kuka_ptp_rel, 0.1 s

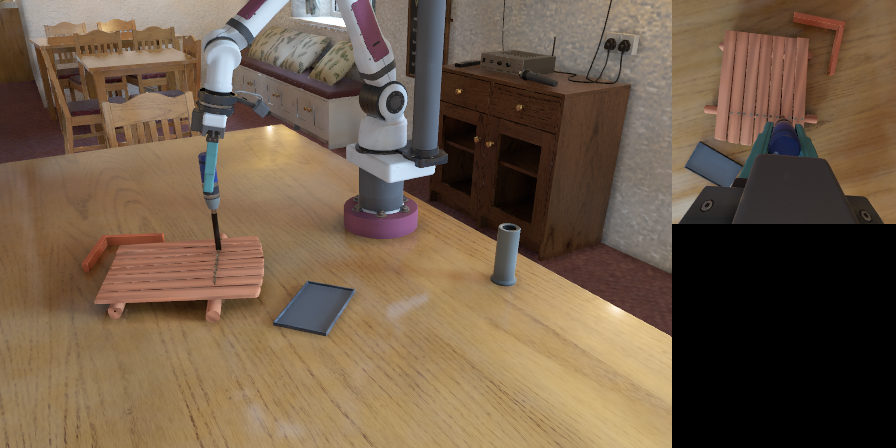R joints -4 17 113 -19 48 17, 392 7 177, 17 -7 -98, -35 -94 0, 30. Camera 664 1038 550, -43 -81 -41, -88 47 -1

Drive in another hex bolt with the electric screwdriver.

PTP_REL {A1 0.00, A2 0.06, A3 0.05, A4 0.02, A5 -0.12, A6 0.05}
GRIP(20.4)
